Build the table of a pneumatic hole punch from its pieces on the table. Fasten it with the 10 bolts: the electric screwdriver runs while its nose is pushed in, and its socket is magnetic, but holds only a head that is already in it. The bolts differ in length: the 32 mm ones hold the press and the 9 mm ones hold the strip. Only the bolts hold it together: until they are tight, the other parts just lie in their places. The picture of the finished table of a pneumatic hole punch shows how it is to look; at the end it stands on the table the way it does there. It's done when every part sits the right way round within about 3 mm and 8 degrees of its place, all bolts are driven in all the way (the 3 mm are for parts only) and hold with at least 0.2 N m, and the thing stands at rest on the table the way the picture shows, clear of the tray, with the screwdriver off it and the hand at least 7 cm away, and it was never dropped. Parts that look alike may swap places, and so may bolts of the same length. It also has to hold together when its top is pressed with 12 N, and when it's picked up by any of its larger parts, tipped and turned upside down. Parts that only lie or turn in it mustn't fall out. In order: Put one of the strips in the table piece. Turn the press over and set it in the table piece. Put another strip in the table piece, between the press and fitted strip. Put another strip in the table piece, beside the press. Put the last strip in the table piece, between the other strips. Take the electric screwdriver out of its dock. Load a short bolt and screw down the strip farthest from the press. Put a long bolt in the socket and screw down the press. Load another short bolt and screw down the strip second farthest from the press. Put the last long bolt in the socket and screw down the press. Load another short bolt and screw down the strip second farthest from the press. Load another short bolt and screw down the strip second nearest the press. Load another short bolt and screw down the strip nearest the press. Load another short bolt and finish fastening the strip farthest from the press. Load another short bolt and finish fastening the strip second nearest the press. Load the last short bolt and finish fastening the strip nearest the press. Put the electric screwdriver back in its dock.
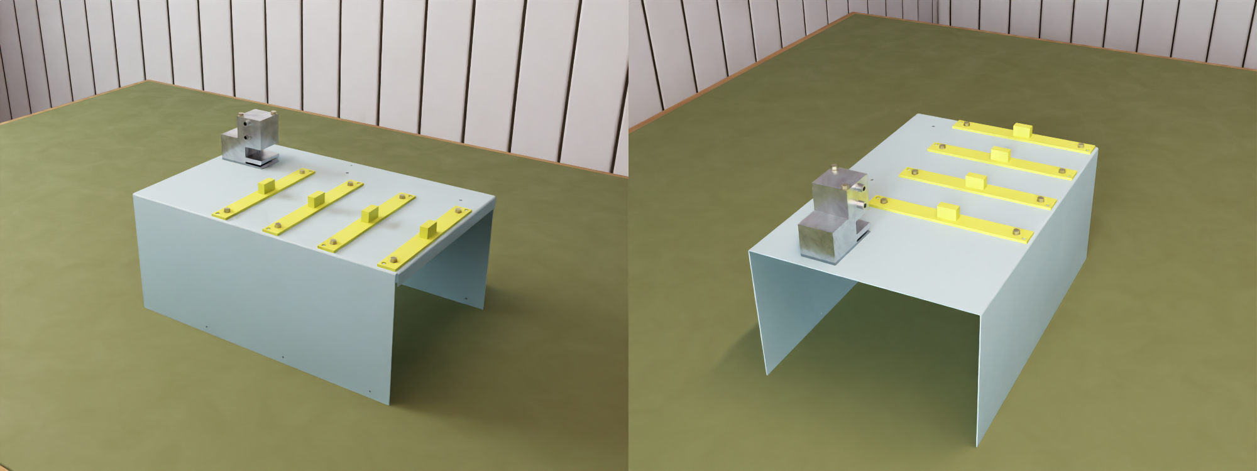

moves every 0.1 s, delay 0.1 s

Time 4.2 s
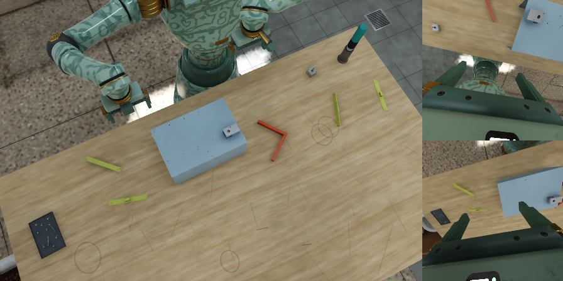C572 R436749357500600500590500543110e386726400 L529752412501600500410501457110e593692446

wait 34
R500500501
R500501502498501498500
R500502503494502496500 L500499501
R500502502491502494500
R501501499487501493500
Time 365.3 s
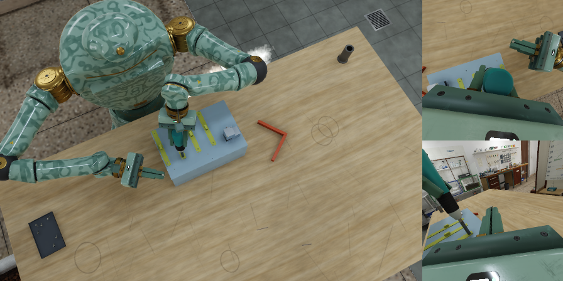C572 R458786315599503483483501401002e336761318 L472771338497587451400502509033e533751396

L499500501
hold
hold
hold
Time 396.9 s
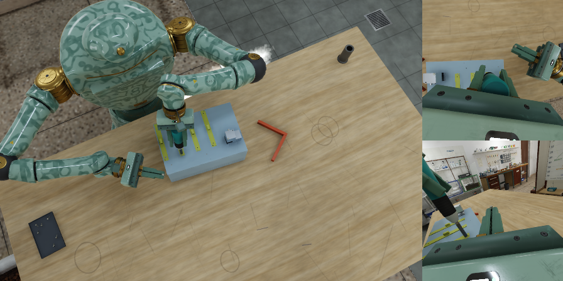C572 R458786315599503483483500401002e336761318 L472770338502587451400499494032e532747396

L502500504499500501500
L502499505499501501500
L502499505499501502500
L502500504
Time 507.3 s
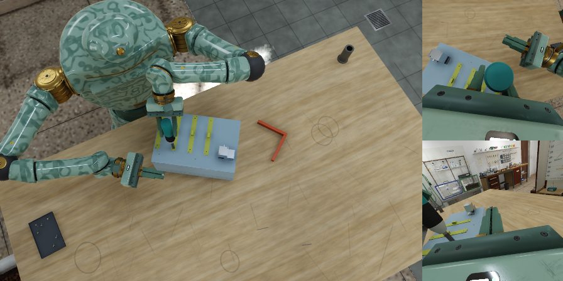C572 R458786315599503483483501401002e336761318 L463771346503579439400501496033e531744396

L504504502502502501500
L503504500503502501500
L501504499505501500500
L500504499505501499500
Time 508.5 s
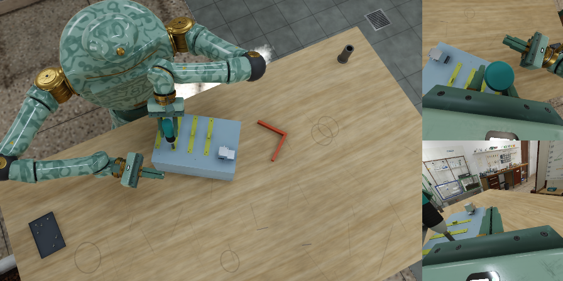C572 R458786315599503483483501401002e336761318 L464771346502579439400499496033e531745396

L502504502503502501500
L502505501504502501500
L502505499504501500500
L501504498504501500500
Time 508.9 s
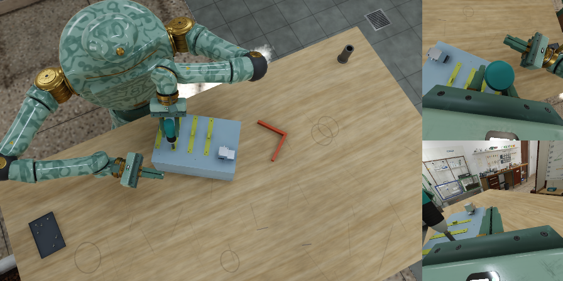C572 R458785315599503483483500401002e336761318 L465772346499580440400497496033e533747397

L499504498504501499500
L498503498504502497500
L497503499
L498504500501501497500
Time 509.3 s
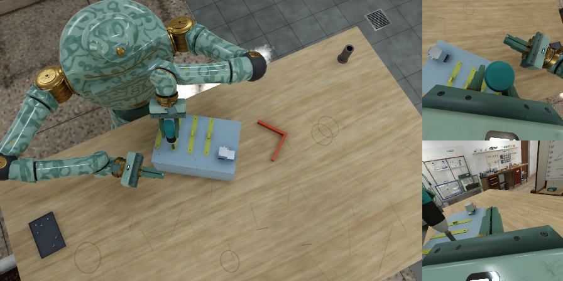C572 R458785315599503483483500401002e336761318 L464772346500581442400498496033e532746396

L500504501500501498500e499505497
L501503501501502499500
L501503500502502500500
L501503500
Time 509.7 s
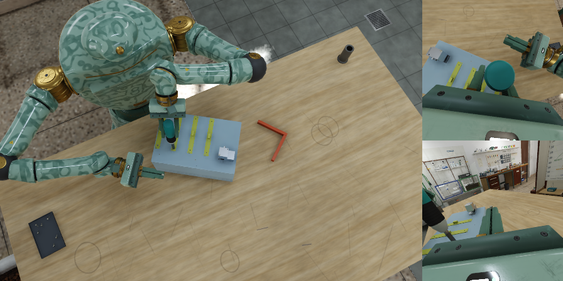C572 R458785315599503483483500401002e336761318 L464772346500580440400497496033e532747396

L501501500
L501498501
L501497502
L501498501
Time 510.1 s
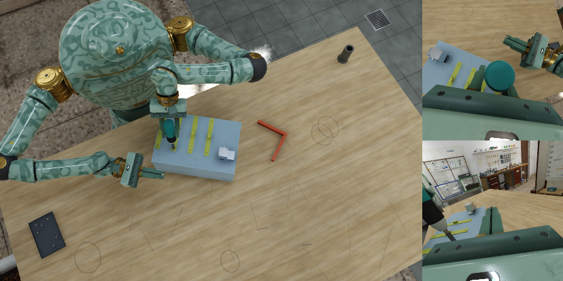C572 R458786315599503483483501401002e336761318 L465771346499581441400497498033e532747397

L501497502
hold
hold
hold
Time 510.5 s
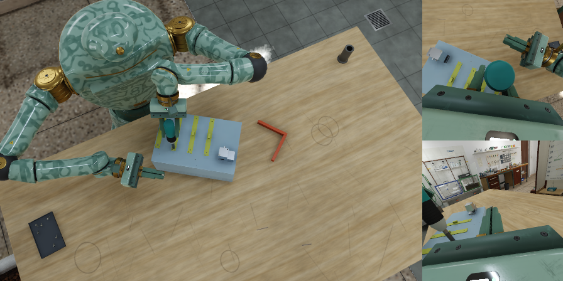C572 R458786315599503483483501401002e336761318 L465771346499581441400497498033e532747397

hold
L500498501
hold
hold
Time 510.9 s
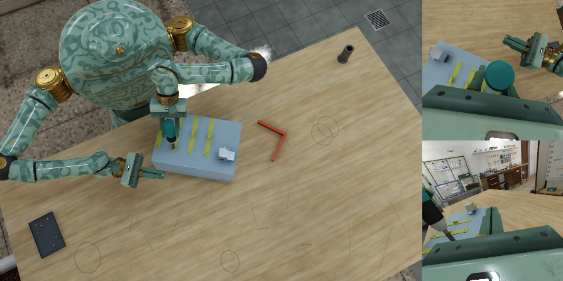C572 R458786315599503483483500401002e336761318 L465771346499581441400497498033e532747397

hold
hold
hold
hold
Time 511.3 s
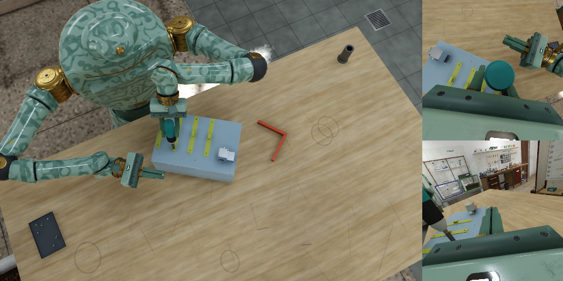C572 R459786315599503483483500401002e336761318 L465771346499581441400497498033e532747397

hold
L501499501
hold
hold
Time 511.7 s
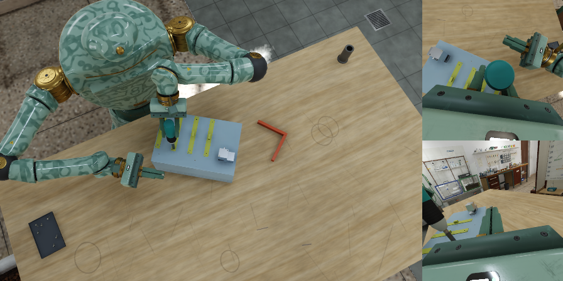C572 R458786315599503483483500401002e336761318 L465771346499581441400497498033e532747397

L500499501
L501500501502500499500
L501499501
hold
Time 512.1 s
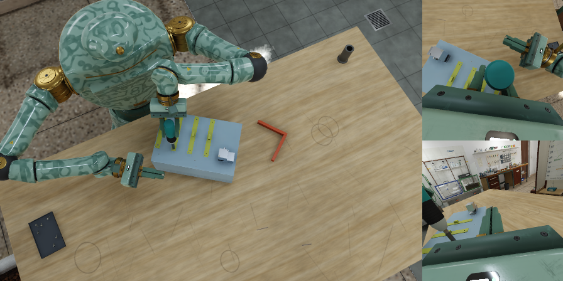C572 R458786315599503483483500401002e336761318 L465770346498581441400497498033e532747397

hold
hold
hold
hold
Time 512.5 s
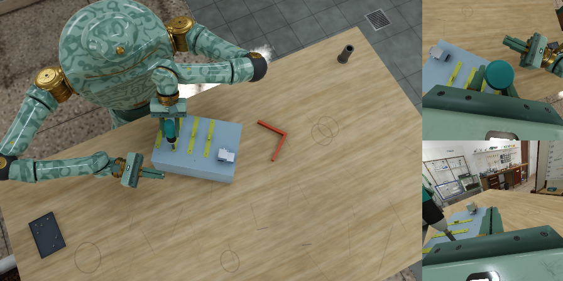C572 R458786315599503483483501401002e336761318 L465770346499581441400497498033e532747397

hold
hold
L500500501
hold
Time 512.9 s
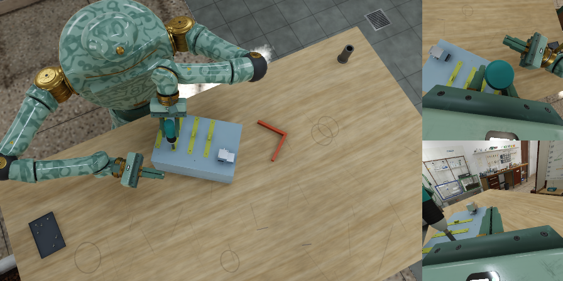C572 R458786315599503483483500401002e336761318 L465770346499581441400497498033e532747397

hold
hold
L501500501
hold
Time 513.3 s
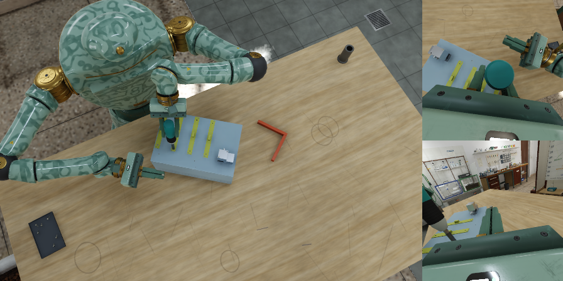C572 R458786315599503483483501401002e336761318 L465770346499581441400497498033e532747397

hold
hold
hold
L501500502501500499500
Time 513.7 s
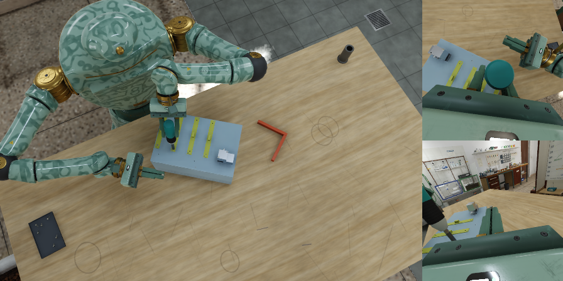C572 R458786315599503483483501401002e336761318 L465770346498581441400497498033e532747397

L501500503
L501500502500500500500
L500500502499500500500
hold
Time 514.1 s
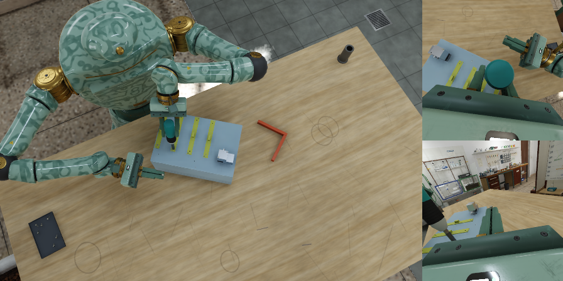C572 R458786315599503483483501401002e336761318 L465770346498580440400496498033e533747397

L499500502500500500500
hold
hold
hold
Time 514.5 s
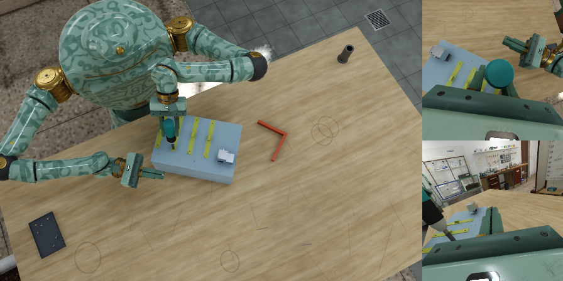C572 R458786315599503483483501401002e336761318 L465770346499579439400496498033e533747397

hold
hold
L500501502501500501500
hold
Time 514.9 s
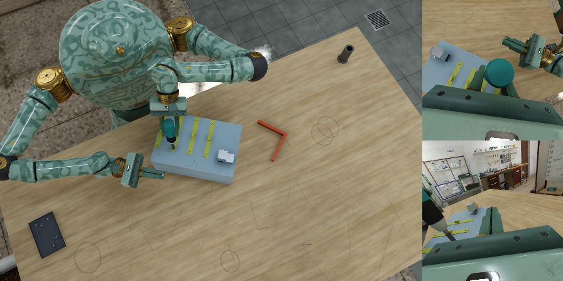C572 R458786315599503483483501401002e336761318 L465770346499579438400496498033e533747397

hold
hold
hold
hold
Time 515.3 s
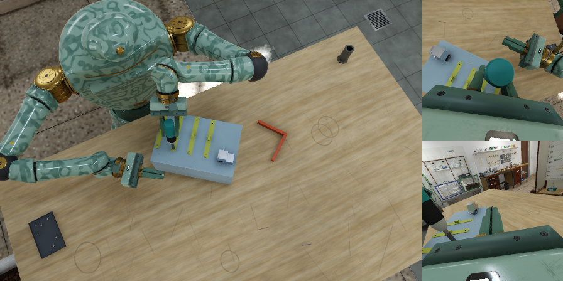C572 R458786315599503483483501401002e336761318 L465770346499579438400496497033e533747397

hold
hold
hold
hold
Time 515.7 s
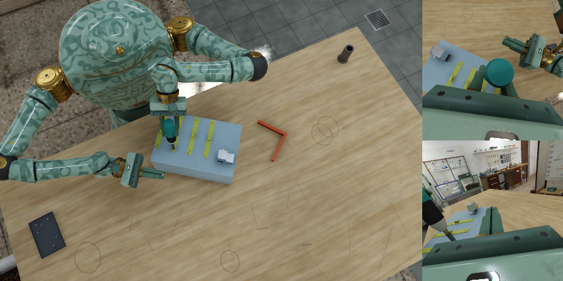C572 R458786315599503483483501401002e336761318 L465770346499579438400497497033e533747397

hold
hold
hold
hold
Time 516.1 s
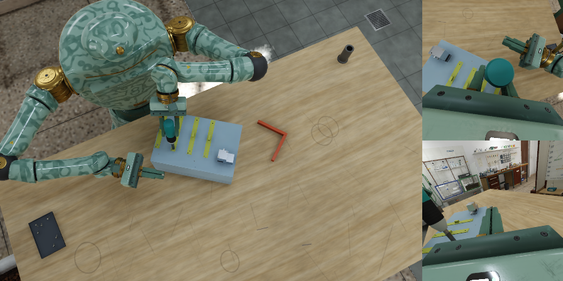C572 R458786315599503483483501401002e336761318 L465770346499579438400497498033e533747397

hold
hold
hold
hold
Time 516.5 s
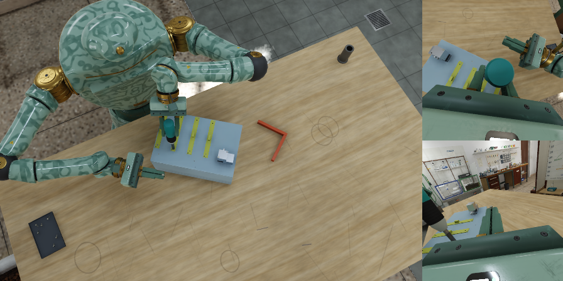C572 R458786315599503483483501401002e336761318 L465770346499579438400496498033e533747397

hold
hold
hold
hold
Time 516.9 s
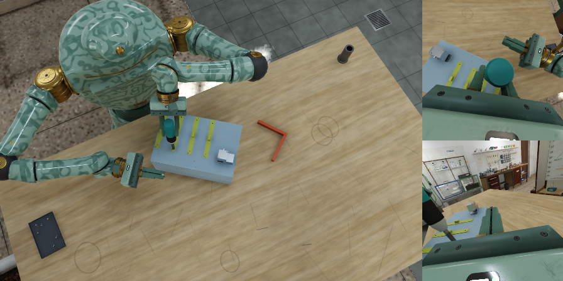C572 R458786315599503483483500401002e336761318 L465770346499579438400496498033e533747398

hold
hold
hold
hold
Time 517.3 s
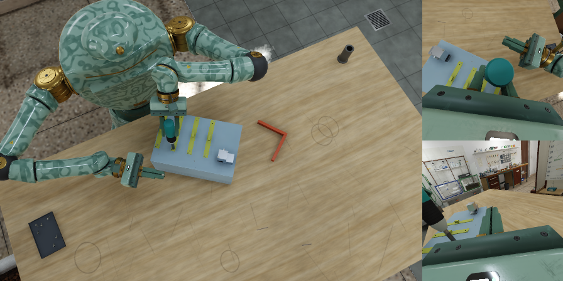C572 R458786315599503483483501401002e336761318 L465770346499579438400496498033e533747398

hold
hold
hold
hold
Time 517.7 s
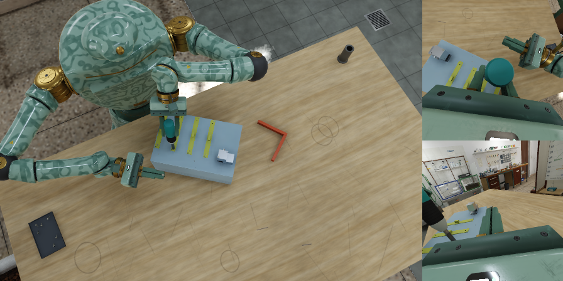C572 R458786315599503483483501401002e336761318 L465770346499578438400496498033e533747398

hold
hold
hold
hold
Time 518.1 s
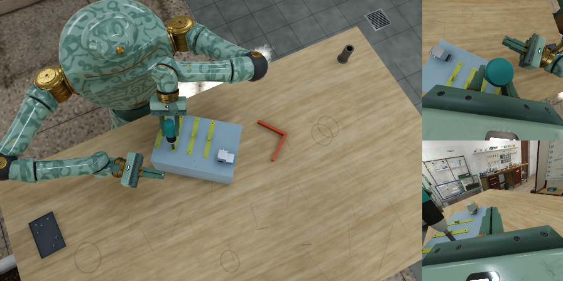C572 R458786315599503483483500401002e336761318 L465770346498579438400496498033e533747398

hold
hold
hold
hold
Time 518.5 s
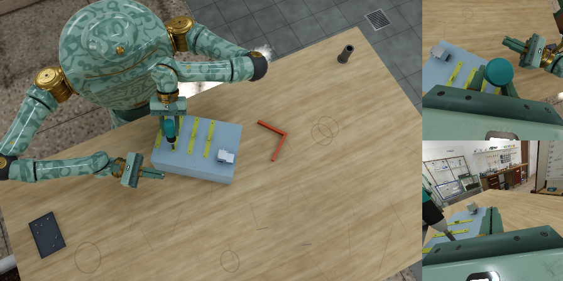C572 R458786315599503483483500401002e336761318 L465770346499579438400496498033e533747398

hold
hold
hold
hold
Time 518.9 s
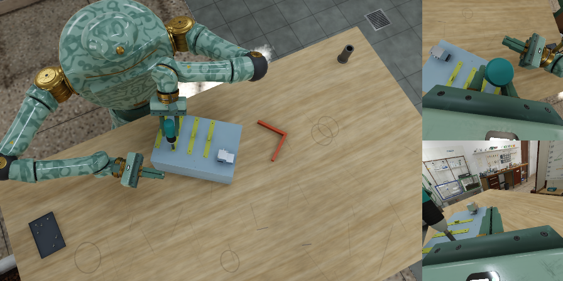C572 R459786315599503483483500401002e336761318 L465770346498579438400496498033e533747397

hold
hold
hold
hold
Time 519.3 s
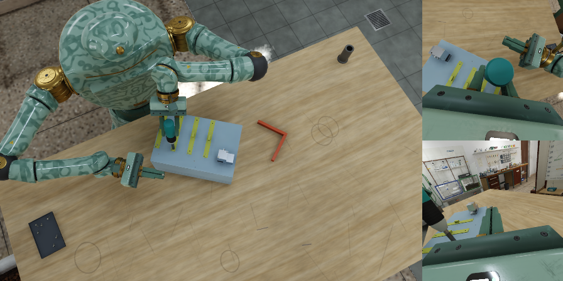C572 R458786315599503483483500401002e336761318 L465770346499579438400496498033e533747397

hold
hold
hold
hold
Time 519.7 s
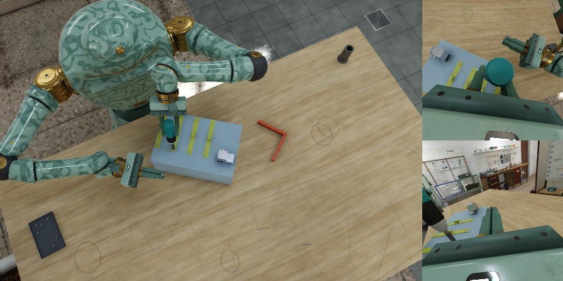C572 R458786315599503483483501401002e336761318 L465770346499579438400497498033e533747397

hold
hold
hold
hold
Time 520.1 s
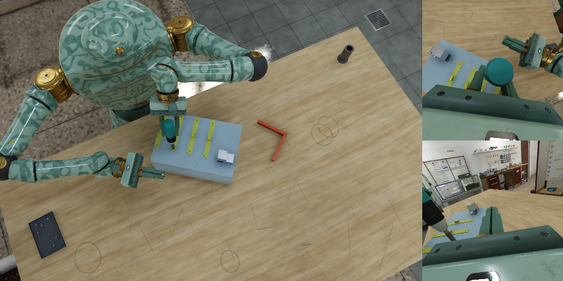C572 R458786315599503483483500401002e336761318 L465770346499579438400496498033e533747397

hold
hold
hold
hold
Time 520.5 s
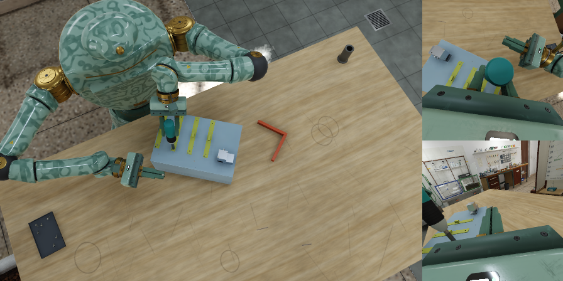C572 R458786315599503483483500401002e336761318 L465770346499579438400496498033e533747398

hold
hold
hold
hold
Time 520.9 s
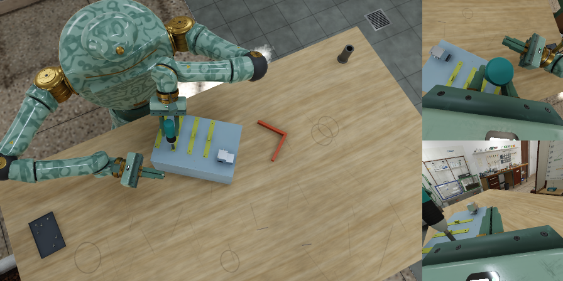C572 R458786315599503483483500401002e336761318 L465770346499579438400497498033e533747398

hold
hold
hold
hold
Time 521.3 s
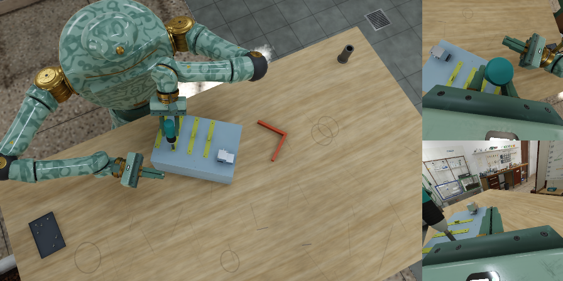C572 R458786315599503483483500401002e336761318 L465770346499579438400496497033e533747397

hold
hold
hold
hold
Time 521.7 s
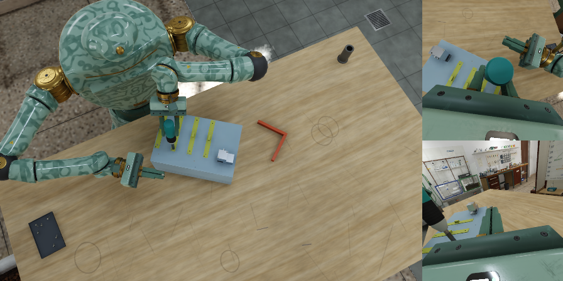C572 R458786315599503483483500401002e336761318 L465770346499579438400496498033e533747398

hold
hold
hold
hold
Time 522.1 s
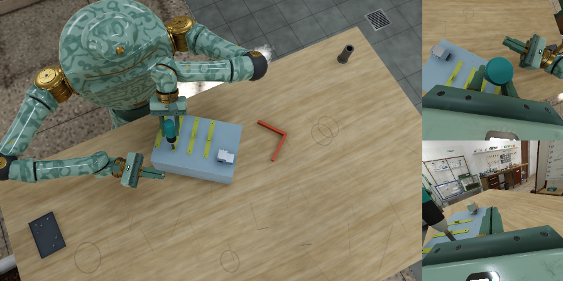C572 R458786315599503483483501401002e336761318 L465770346500579438400496496033e533747397

hold
hold
hold
hold
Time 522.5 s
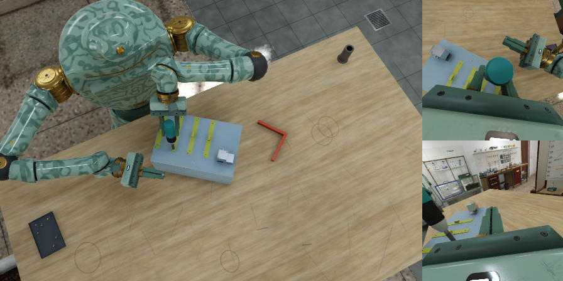C572 R458786315599503483483501401002e336761318 L465770346499579439400496496033e533747397

hold
hold
hold
hold
